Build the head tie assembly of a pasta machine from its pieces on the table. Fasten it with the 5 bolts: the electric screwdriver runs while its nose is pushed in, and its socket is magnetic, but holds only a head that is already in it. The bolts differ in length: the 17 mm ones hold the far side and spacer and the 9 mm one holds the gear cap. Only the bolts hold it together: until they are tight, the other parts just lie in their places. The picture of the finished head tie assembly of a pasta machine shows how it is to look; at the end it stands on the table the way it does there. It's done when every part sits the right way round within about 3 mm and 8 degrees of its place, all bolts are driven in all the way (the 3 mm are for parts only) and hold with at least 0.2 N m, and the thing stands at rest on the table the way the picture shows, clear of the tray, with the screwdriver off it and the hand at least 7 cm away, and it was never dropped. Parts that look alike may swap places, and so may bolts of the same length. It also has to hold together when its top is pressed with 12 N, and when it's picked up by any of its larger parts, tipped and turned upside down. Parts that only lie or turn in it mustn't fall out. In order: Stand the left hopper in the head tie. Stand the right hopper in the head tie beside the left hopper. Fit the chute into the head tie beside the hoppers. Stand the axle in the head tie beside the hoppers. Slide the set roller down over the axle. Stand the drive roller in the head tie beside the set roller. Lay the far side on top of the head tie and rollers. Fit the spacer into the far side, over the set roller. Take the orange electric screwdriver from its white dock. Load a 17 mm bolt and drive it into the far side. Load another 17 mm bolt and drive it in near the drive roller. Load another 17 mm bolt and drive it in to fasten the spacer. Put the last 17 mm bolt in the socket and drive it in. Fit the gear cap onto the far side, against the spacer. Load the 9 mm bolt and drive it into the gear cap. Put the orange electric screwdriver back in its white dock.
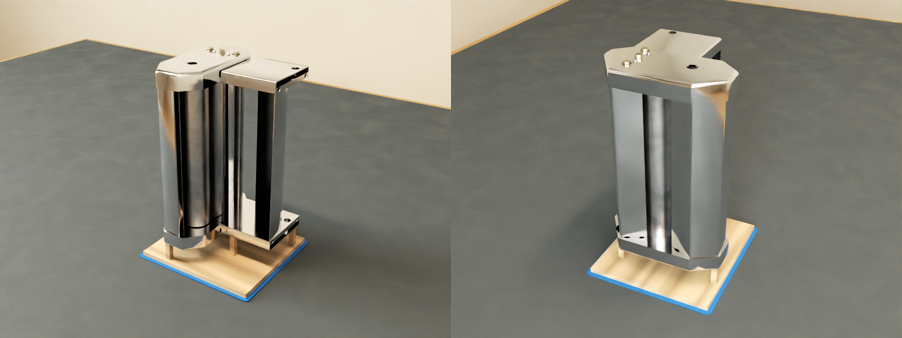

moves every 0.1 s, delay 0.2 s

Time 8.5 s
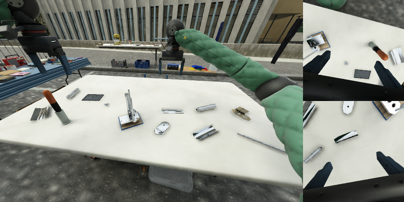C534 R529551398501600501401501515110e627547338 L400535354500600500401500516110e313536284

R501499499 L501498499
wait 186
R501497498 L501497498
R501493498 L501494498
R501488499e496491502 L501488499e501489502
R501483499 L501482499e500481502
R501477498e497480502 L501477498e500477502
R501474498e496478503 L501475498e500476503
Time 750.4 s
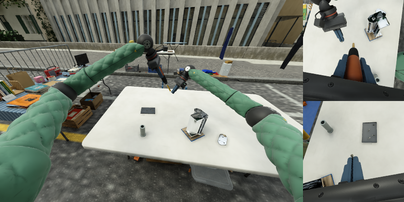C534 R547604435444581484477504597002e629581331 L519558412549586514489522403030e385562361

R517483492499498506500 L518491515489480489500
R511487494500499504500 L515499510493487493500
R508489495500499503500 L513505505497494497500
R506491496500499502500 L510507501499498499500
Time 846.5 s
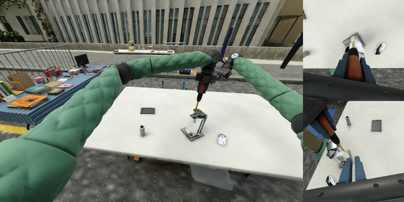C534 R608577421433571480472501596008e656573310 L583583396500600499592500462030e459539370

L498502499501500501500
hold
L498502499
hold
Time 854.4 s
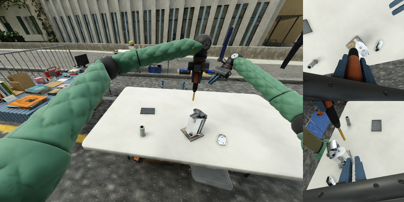C534 R607578421433571480474502596008e656573310 L570566401513599505583492444030e440534371

R482516502484521489500 L457484516510519488500
R477517504483524488500 L456483516511518488500
R473515506483524487500 L457483516512517488500
R469514507483525487500 L457485517512517489500
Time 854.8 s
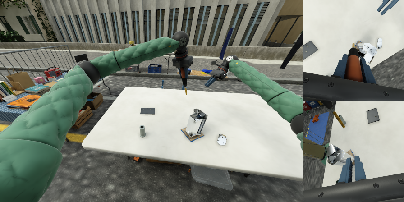C534 R602584422437576481497522597008e656573310 L552560409533594511561487422030e415540370

R465514508484526488500 L456486517512516490500
R464516508485526489500 L455486514512513491500
R459516509485527489500 L452487509509509494500
R456513509486527488500 L449491501504505497500
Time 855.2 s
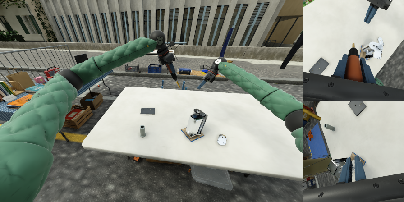C534 R590592425445582483539543582008e653572314 L534554417552584516537495407030e393548365

R452512509487528488500 L447496498502502498500
R452512510487529489500 L446498497e464508480
R452513511488528490500 L447499498
R450514510489528489500 L447499500
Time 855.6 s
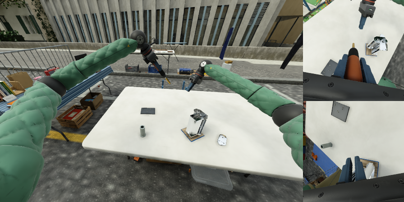C534 R571599430453587485574548547008e645570322 L512551419559579519528502404030e374553356

R453517508490528489500 L448500500
R456515509491529490500 L451497499
R457517508491529491500 L452496498
R455519507492530491500 L451496497
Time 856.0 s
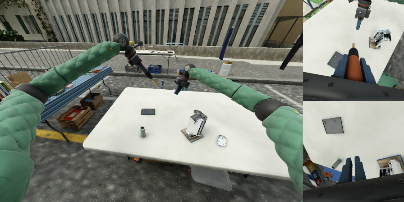C534 R549608436462592487592538502008e633570331 L488554419559579519528501404030e358558346

R456519508493530491500 L450496498
R457517509493530491500 L449497500
R459517509494530491500 L452497501
R459519508495531491500 L457497501
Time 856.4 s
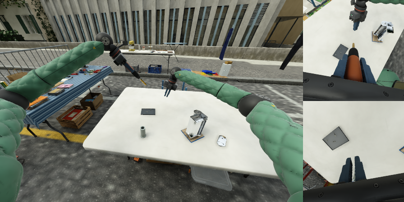C534 R530617440471595490587522456008e618569340 L466553419559579519528502404030e345559334

R461520508496531492500 L467498499
R462520508497532492500 L478498498
R465522507497532492500 L488497498
R467523505498531492500
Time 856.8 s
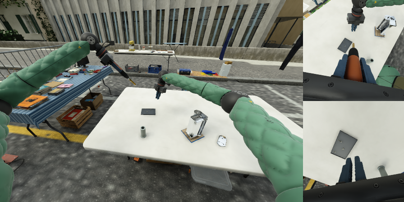C534 R512626445480598493559507419008e601569347 L447553420559579518528501404030e337560325

R469527504498532492500
R474529504499532493500
R478530503501530494500
R483529501501526494500
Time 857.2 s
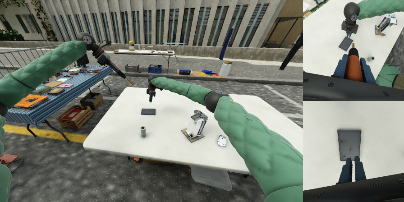C534 R497638449490599496514498401008e583571351 L444553420559579518528501404030e336560323

R488526500501521495500
R492526500501516497500
R496523499501510498500
R499519499
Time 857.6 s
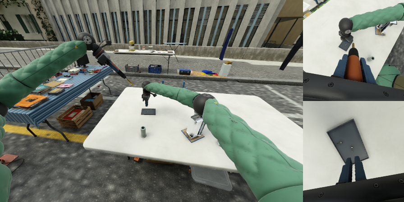C534 R489651450498600499474499404008e569576352 L444553420559579519528501404030e336560323

R501514499
R502510498e485513500
R501506499 Le503500504
R501503499
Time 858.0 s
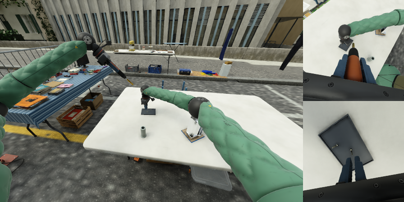C534 R488661451500600500465500406008e565581352 L444553420559579519528501404030e336560323

R501499499
hold
hold
hold
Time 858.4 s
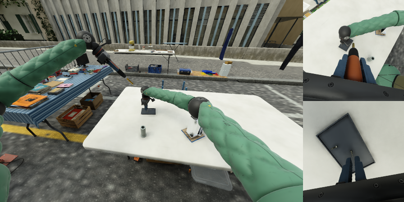C534 R488662451500600500465500406008e565581352 L444552420559579519528501404030e336558323

hold
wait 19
R501504499501501501500
R501510501
R501511500
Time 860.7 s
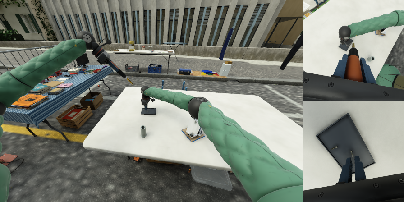C534 R488662451500600500465500406008e565581352 L444552420559579519528501404030e336558323

R500507499
R501503498
hold
R501498498
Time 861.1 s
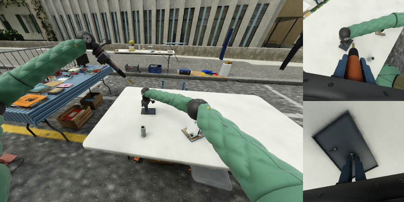C534 R488667451499600501465500406008e563583351 L444552420559579518528501404030e336558323

hold
hold
hold
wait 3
R501499499
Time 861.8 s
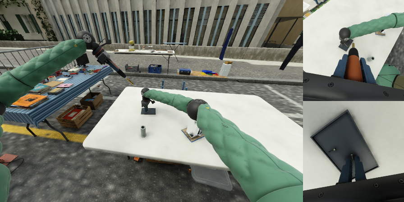C534 R488668451499600501465500406008e564584351 L444552420559579519528501404030e336558323

hold
R500500498
R501500498
R501500499
R501500499
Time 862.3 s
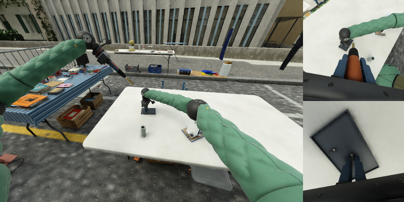C534 R488668451499600501465500406008e563584351 L444552420559579519528501404030e336558323

R501501498
R501501498
R501498498
L501498499
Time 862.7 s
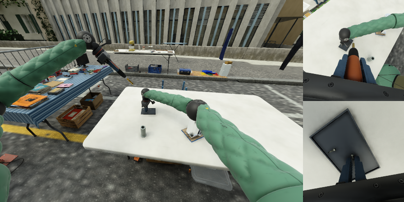C534 R488669452499600501465501406008e563584351 L444552420559579519528501404030e336558323

R501498498
hold
hold
hold
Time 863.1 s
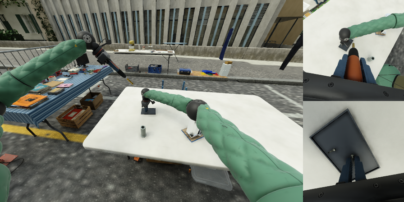C534 R488669451499600501465500406008e563584351 L444552420559579518528501404030e336558323

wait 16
R501498498500500500492
hold
hold
R501497499
hold
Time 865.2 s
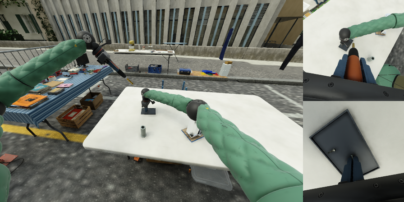C534 R488669451499600501465500406002e563584351 L444552420559579519528501404030e336558323

hold
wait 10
R501497498
R500485497
R500471496
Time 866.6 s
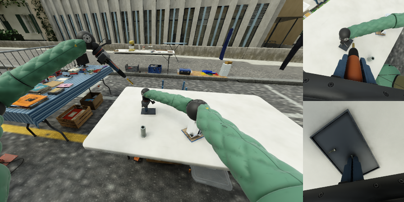C534 R488668451499600501465500406002e563584351 L444552420559579519528501404030e336558323

R504464497500495501500
R509465497500489503500
R514469495499481504500
R519472494499473506500
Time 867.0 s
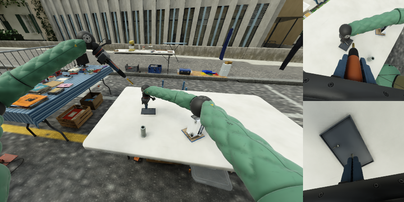C534 R489657451498600501470500405002e568579352 L444552420559579519528501404030e336558323

R520477493500469507500
R521478493501468507500
R521480493501468508500
R521481494502468508500
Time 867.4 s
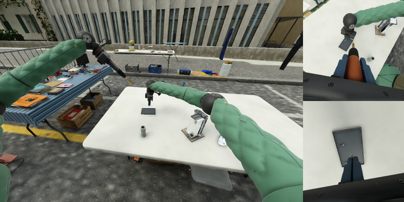C534 R496646448489599498511499401002e581575351 L444552420559579519528501404030e335558323

R521482494503468508500
R522481493504468508500 L502497498
R522481492505468509500 L511497498
R522482492505468509500 L522497498
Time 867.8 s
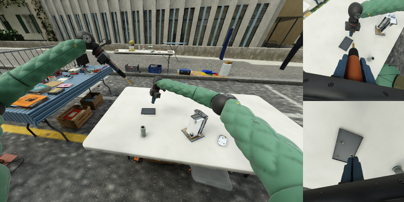C534 R505638446479598494557507418002e593574349 L444552420559579519528501404030e335558323

R524483492506469509500 L535498498
R524482493507470509500 L544498498
R524482492508468510500 L550498499
R523482491508469510500 L551497500
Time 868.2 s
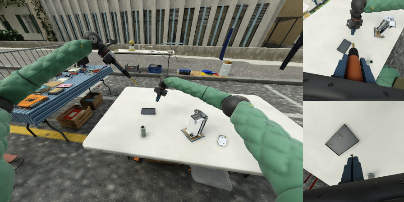C534 R515631443470595491586523454002e605574345 L455552420559579518528501404030e339558328

R523482492509470510500 L553496499e533498531
R522481493510470510500 L554495498
R522481493511470510500 L552495498
R522481493512471511500 L550496497
